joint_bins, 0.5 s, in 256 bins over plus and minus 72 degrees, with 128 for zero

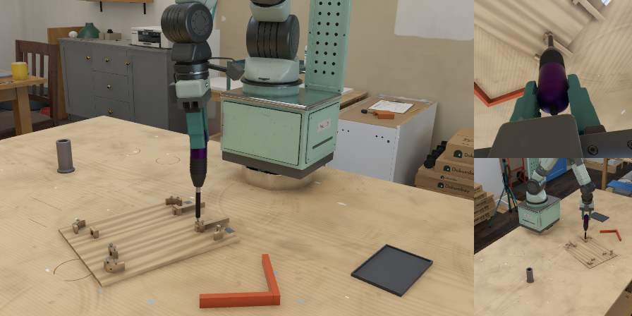R joints -15 27 -10 123 17 34 53, 381 35 208, -5 9 -99, -88 -48 0, 34. Camera 1094 614 485, -78 -53 -33, -57 82 2

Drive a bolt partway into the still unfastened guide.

128 129 129 128 129 127 127 0
